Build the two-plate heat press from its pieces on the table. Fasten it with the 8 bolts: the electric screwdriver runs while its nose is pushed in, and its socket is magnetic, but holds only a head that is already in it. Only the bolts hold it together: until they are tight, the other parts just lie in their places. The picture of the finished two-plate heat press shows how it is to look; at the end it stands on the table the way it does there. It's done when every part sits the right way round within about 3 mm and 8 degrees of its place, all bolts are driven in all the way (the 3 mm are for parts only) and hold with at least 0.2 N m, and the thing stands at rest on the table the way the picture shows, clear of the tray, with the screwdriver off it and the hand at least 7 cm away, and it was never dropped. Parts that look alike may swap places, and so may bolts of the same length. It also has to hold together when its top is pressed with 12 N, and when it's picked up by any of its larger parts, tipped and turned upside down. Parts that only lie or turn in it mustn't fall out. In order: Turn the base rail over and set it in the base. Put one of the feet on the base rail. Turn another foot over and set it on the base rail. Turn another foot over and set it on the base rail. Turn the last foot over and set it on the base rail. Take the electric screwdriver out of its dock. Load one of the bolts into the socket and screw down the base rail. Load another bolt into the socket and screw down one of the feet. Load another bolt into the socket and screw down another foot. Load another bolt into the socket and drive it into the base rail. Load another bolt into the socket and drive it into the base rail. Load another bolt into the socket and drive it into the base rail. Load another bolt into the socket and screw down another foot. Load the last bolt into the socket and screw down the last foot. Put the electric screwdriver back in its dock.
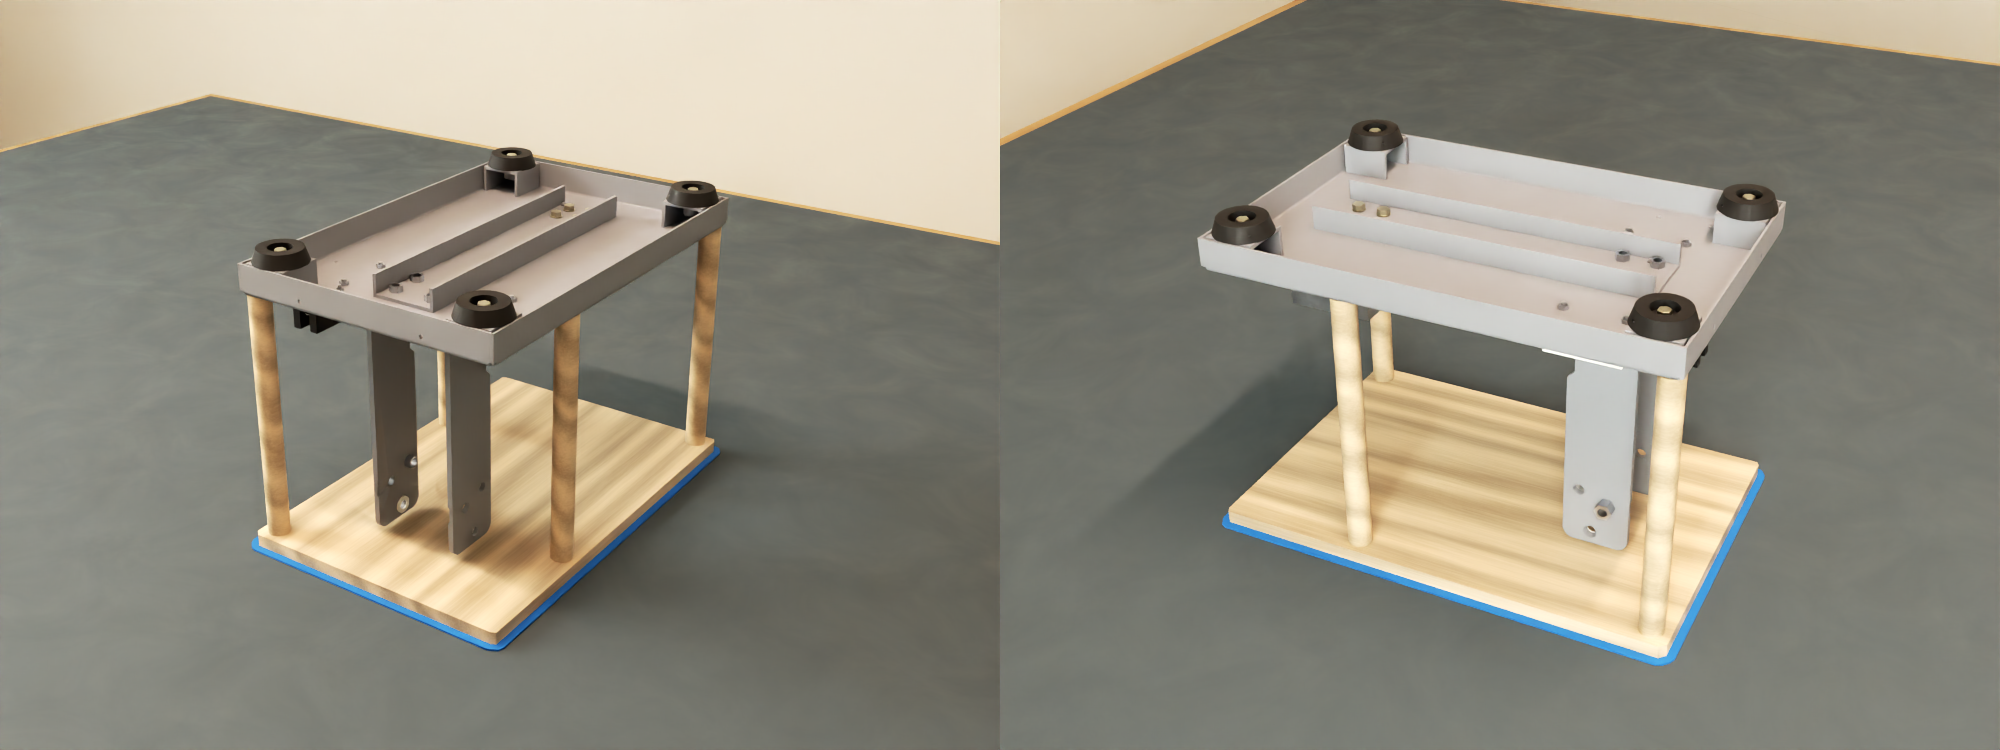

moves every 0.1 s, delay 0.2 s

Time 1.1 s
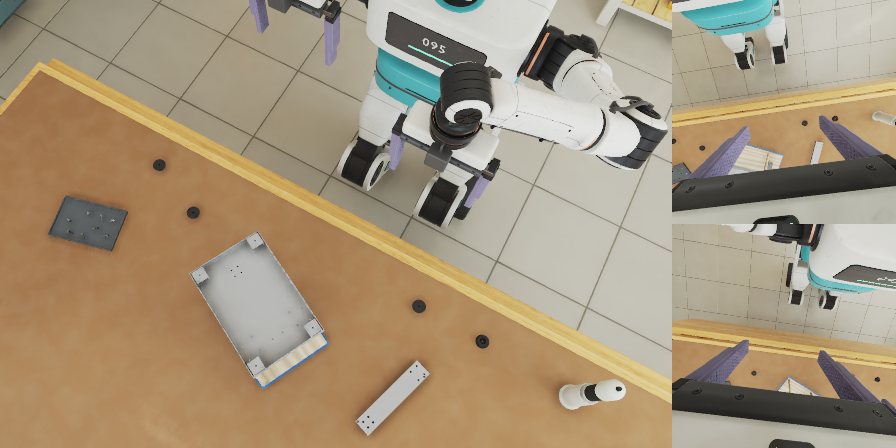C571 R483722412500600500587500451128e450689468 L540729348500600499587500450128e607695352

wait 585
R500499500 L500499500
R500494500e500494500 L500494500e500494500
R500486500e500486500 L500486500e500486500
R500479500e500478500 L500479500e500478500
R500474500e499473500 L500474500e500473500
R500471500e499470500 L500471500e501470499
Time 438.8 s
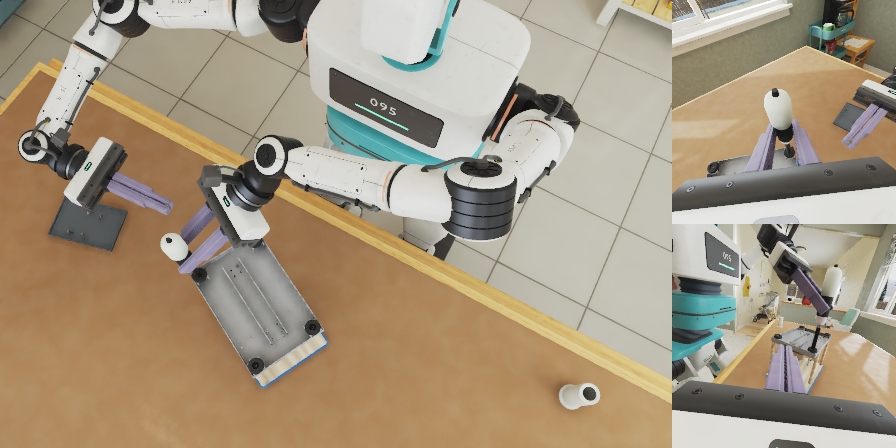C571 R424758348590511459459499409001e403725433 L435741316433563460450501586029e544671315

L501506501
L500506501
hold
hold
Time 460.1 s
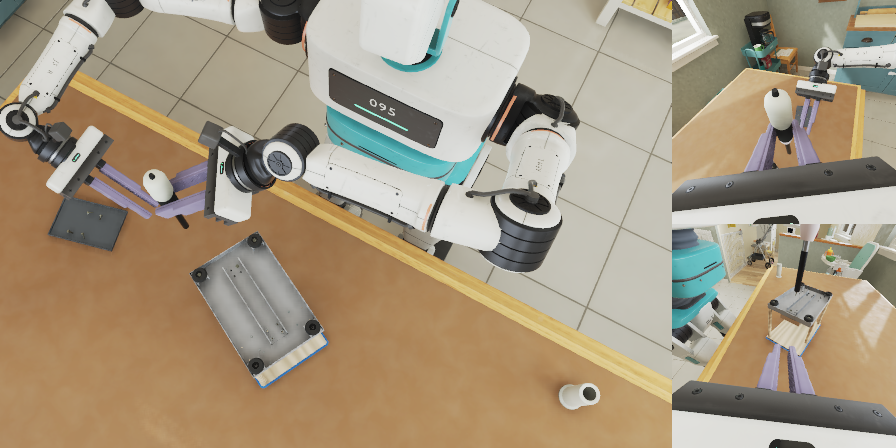C571 R413764349565564459446501416014e404716444 L436720330421561497497501600029e561673304

R474507501514543510500 L520533482500492499500
R476506502514543507500 L512531488500494500500
R477506504514542504500 L507525493500496500500e499507495
R477506506514543502500 L503516498
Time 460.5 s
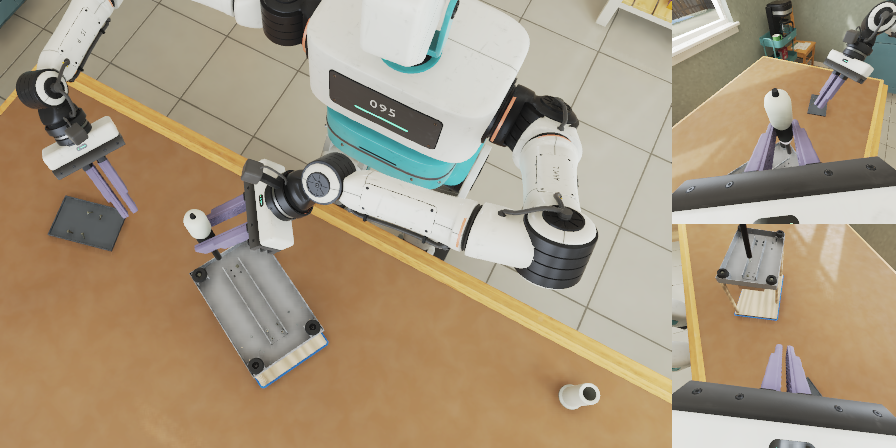C571 R400767348518585451405501468008e408715454 L447734321422562487484501599029e567676300

R478507507515544500500 L501508501
R479508508516545497500e491491472 L500503501
R481508508515546494500
R483509508514546492500
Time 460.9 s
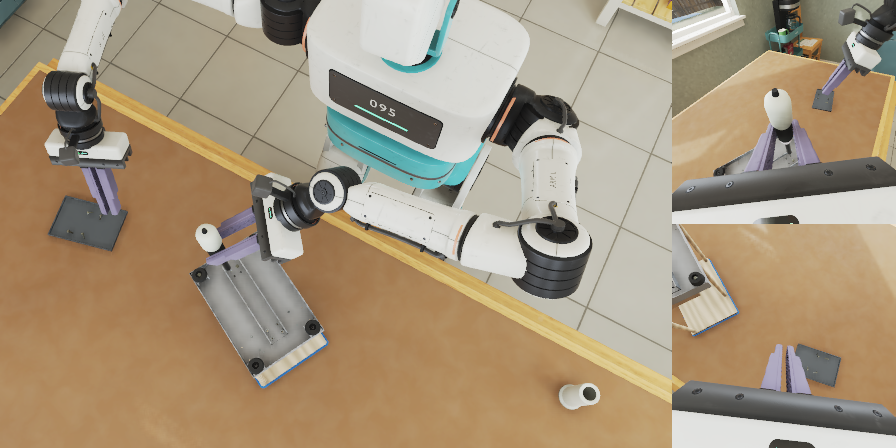C571 R390770351491595469405501532008e405713446 L448739320423562486482501598029e566677299

R486511508512545491500e494494466
R487510506509545490500
R488510505507546491500
R490512505504545493500
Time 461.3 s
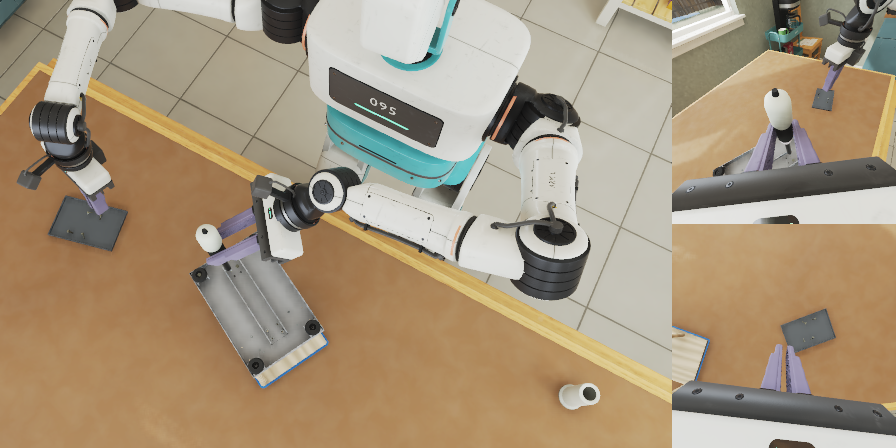C571 R383774353491599492440501580008e402710433 L447739320423562486482501598029e565677299

R491513504502544495500
R490514502500547497500
R490517501500550499500e500502496
R491519501500551500500
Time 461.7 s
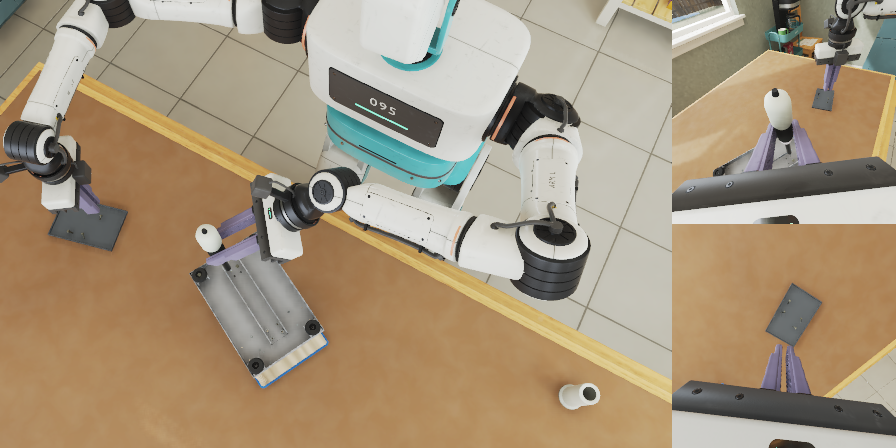C571 R378780355499600500505500600008e402712428 L448739320423562486482501598029e565677299

R492520501500551501500
R492522502500551501500
R493523502500550500500
R495524501500543500500
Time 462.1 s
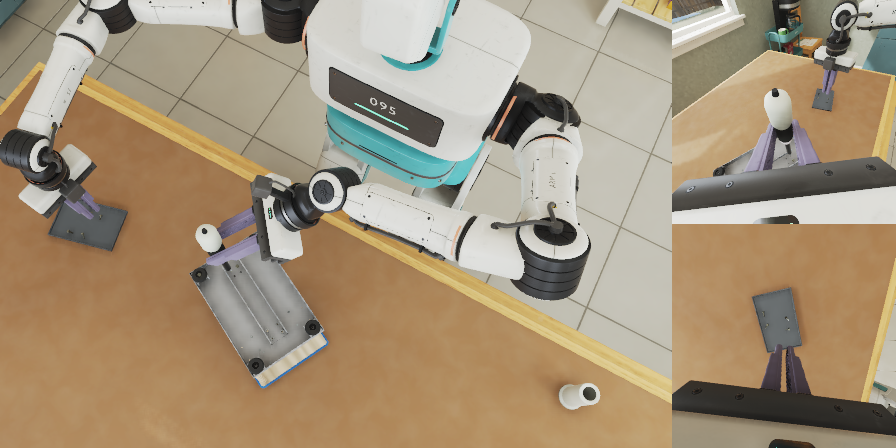C571 R374788357500600501573500569008e402714426 L448739320423562486482501598029e565677299

R498524500500534501500e500504496
R499522499500523501500 Le502502502
R499519499500514500500e500504496
R499514500500506500500
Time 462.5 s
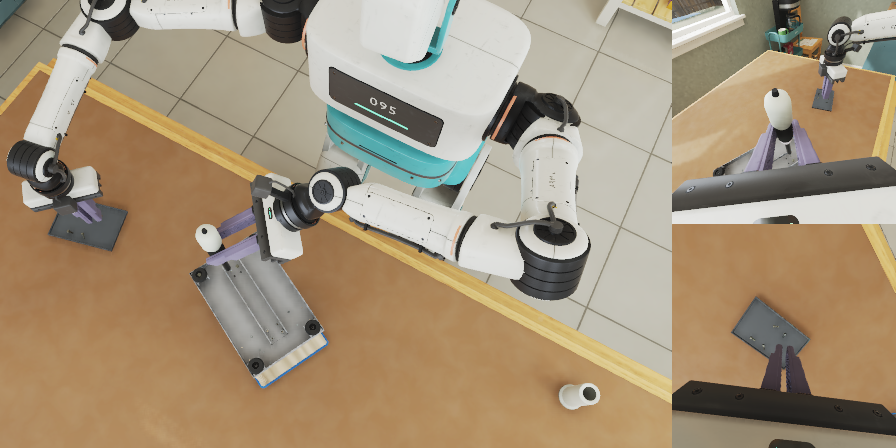C571 R372799358500600501599500516008e402717425 L447739320423562486482501598029e565677299

R498506499499502500500
hold
R500501500
hold
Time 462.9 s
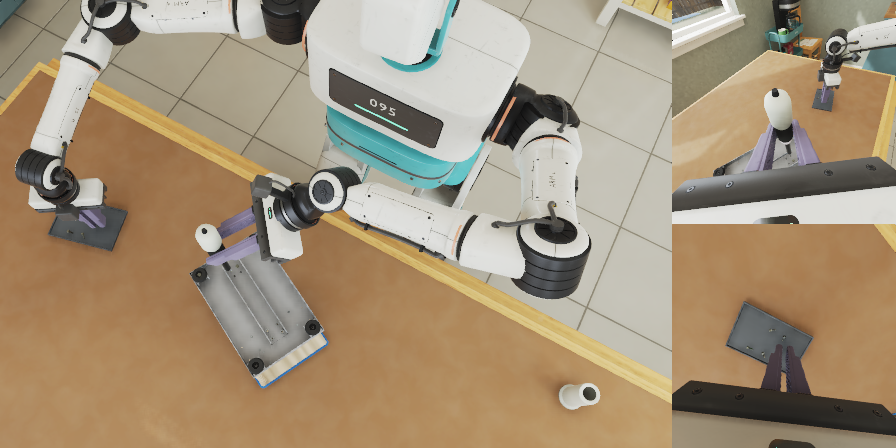C571 R371804358500600501600500507008e402718424 L448739320423562486482501598029e566677300

hold
hold
hold
hold
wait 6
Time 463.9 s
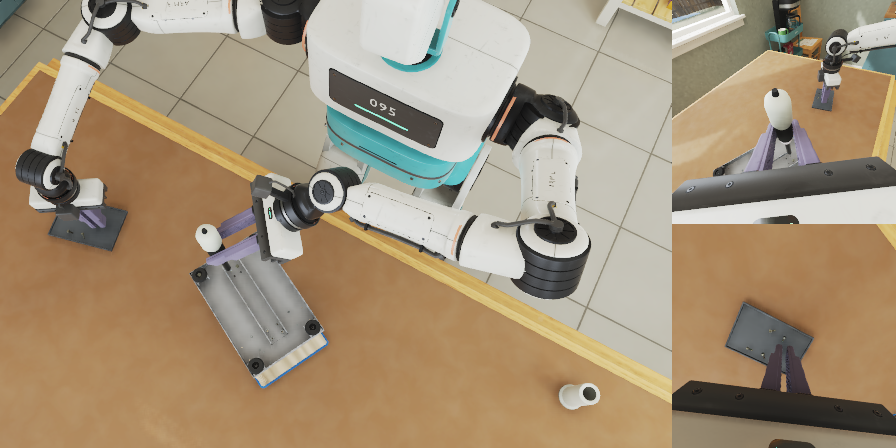C571 R371804357500600500600500507008e402718424 L447739320423562486482501598029e566677300

hold
hold
hold
hold
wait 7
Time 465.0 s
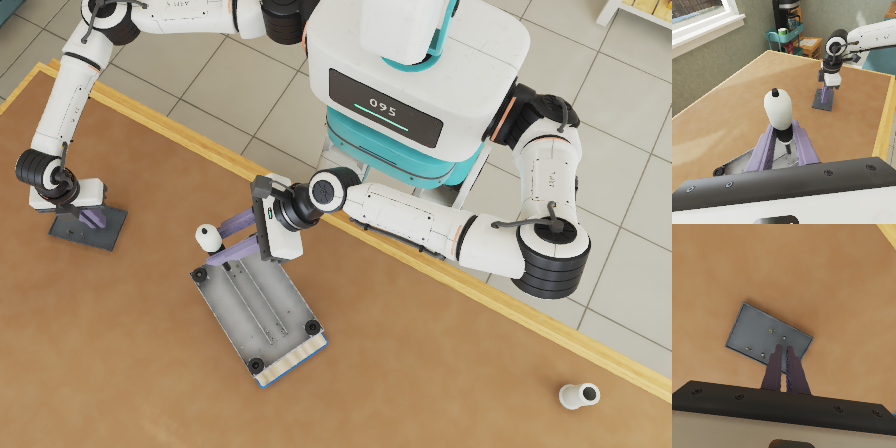C571 R371804357500600500600500507008e402718424 L447739320423562486482501598029e566677300

hold
hold
hold
hold
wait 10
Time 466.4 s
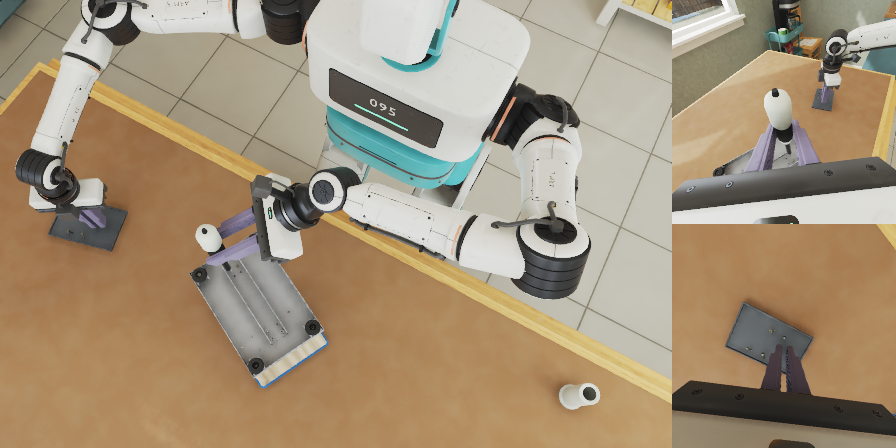C571 R371804357500600500600500507008e402718424 L447739320423562486482501598029e566677300

hold
hold
hold
hold
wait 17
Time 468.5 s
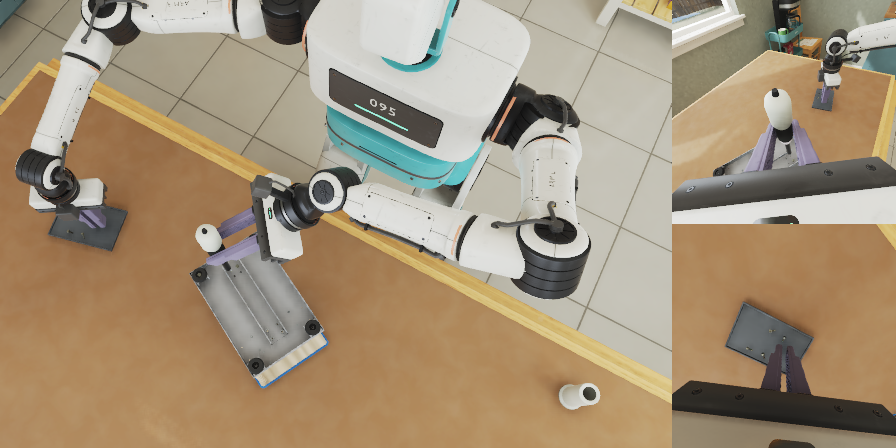C571 R371804357500600500600500507008e402718424 L448739320423562486482501598029e566677300

hold
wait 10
R500500500500501500500
R499502501500507500500 L501500500
R497503502500514500500 L501502501
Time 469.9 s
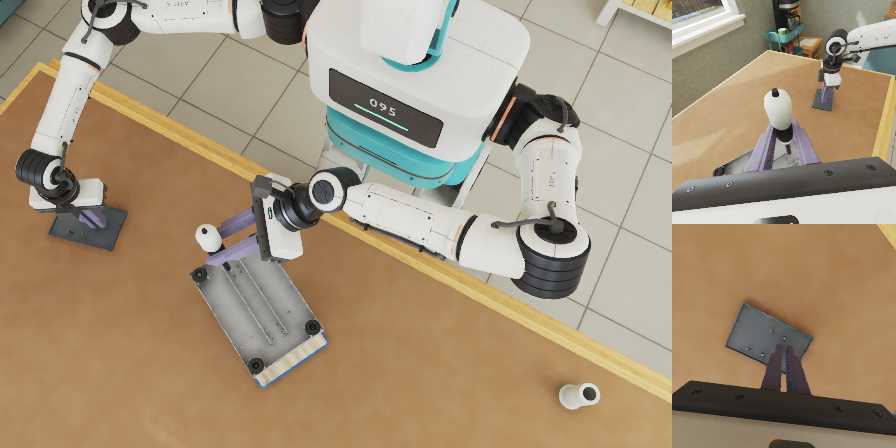C571 R371804357500600500600500507008e402718424 L447739320423562486482501598029e566677300

R496505503500519500500 L501503501
R496507504500520500500 L501504501
R497508503500513500500 L501504501
R498506501500505500500 L500504501
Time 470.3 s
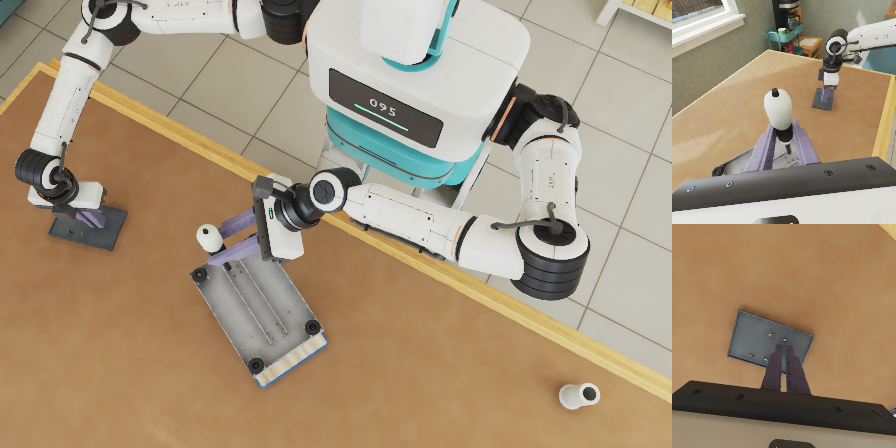C571 R370806359500600500599500485008e402719424 L448740320423562486482501598029e565678299

R499504501 L500503501
R500503501500500500503 L501503500
R500501501500500500503 L501502501
R500500500500500500503 L501501500
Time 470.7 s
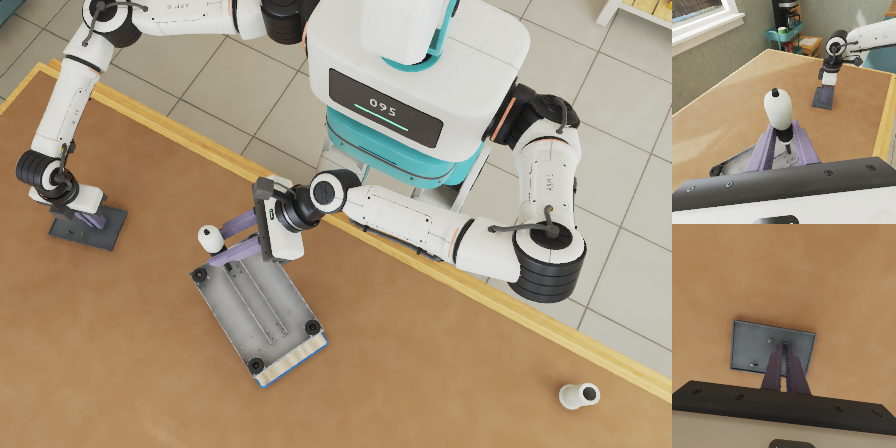C571 R369808359500600500597500477008e402719424 L448742321423562486482501598029e565679299

R500500500500500500503
R500500500500500501503
R500500500500500500496
R500500500500500500500 L500499499
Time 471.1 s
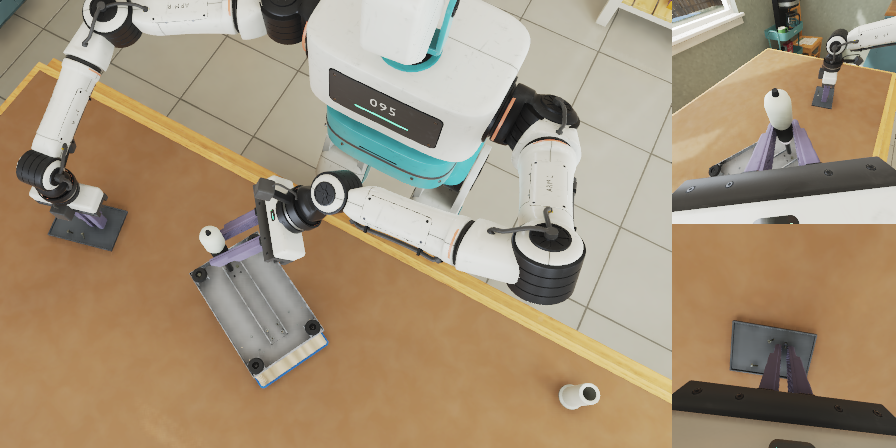C571 R369808359500600500597500477011e402719424 L448743321423562486482501598029e565679298

hold
hold
R500500501
R501500502
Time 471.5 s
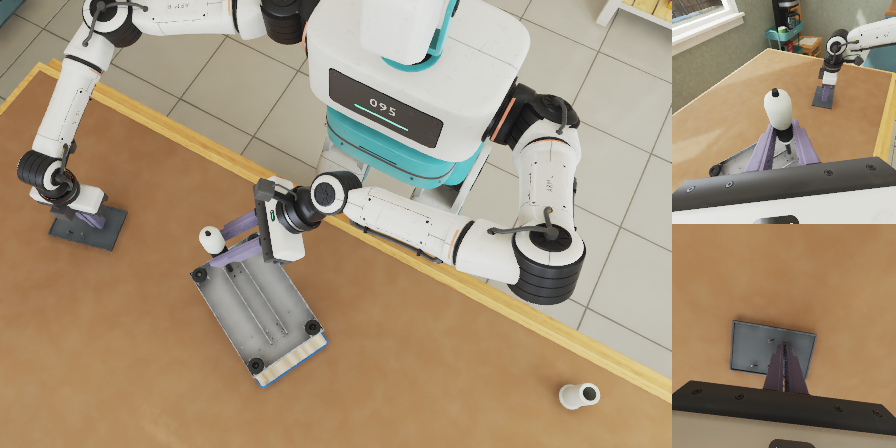C571 R369808359500600500597500477004e402719424 L448743320423562486482501598029e565679298

R501500502
R500500502500500500495
R500500502
hold
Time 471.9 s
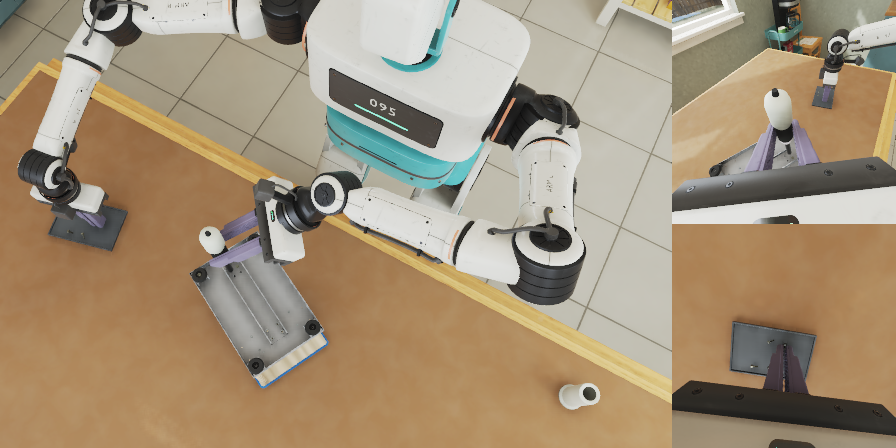C571 R370808360500600500597500477004e402719424 L448743320423562486482501598029e565679298

hold
hold
hold
hold
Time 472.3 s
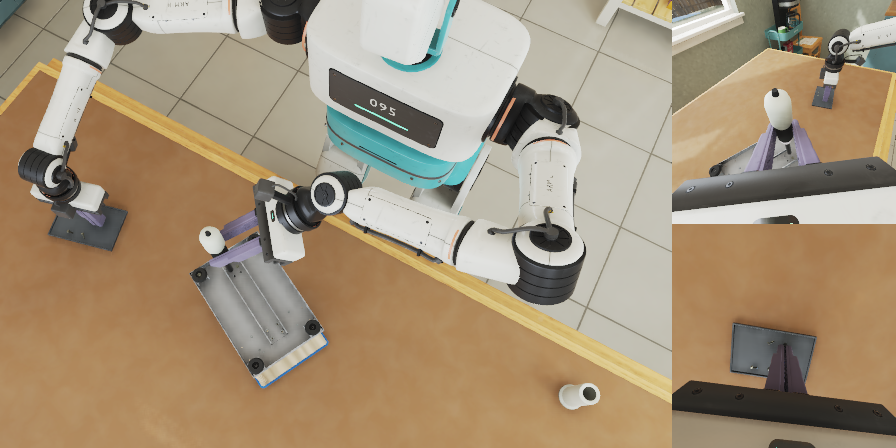C571 R370808360500600500597500477001e402719425 L448743320423562486482501598029e565679298

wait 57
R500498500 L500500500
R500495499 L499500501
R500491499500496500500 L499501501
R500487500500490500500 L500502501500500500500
